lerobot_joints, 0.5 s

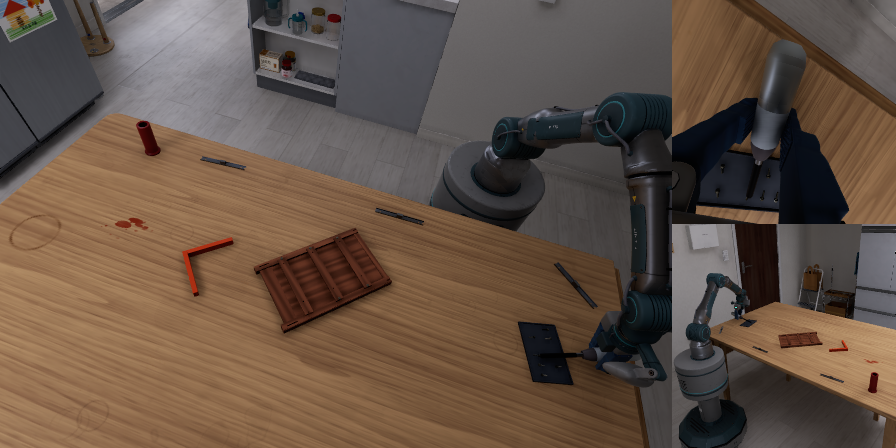R joints -21 40 86 17 51 85, 613 279 38, 0 25 -97, 97 24 6, 29. Torso joints 11. Base. Camera 1111 -303 887, -60 -13 -79, -32 94 9
{"j1.pos": -20.5, "j2.pos": 39.6, "j3.pos": 85.6, "j4.pos": 17.3, "j5.pos": 50.5, "j6.pos": 85.2, "grip.pos": 32, "t1.pos": 11.2, "forward.pos": 0.0, "left.pos": 0.0, "turn_left.pos": 0.0}

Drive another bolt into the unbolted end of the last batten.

{"j1.pos": -20.0, "j2.pos": 39.4, "j3.pos": 86.0, "j4.pos": 17.4, "j5.pos": 50.5, "j6.pos": 84.7, "grip.pos": 0, "t1.pos": 11.2, "forward.pos": 0.0, "left.pos": 0.2, "turn_left.pos": 0.0}
